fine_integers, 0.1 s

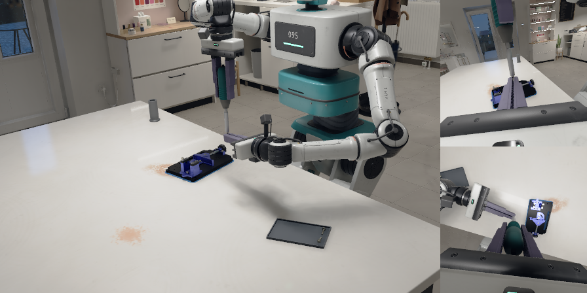R 450 45 291, 0 0 -100, 26 -96 0, 35. L 450 54 152, -1 -99 -13, -100 0 0, 3. Base. Camera 1173 1240 703, -46 -80 -38, -85 52 -6
44971,4496,29148,31124,4169,43,3523,44978,5379,15226,13017,-13045,11391,257,0,0,0

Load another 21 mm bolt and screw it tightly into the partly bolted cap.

44981,4500,28382,31105,4158,1,2524,45004,5390,15449,12965,-12994,11443,8,-10,-2,-3
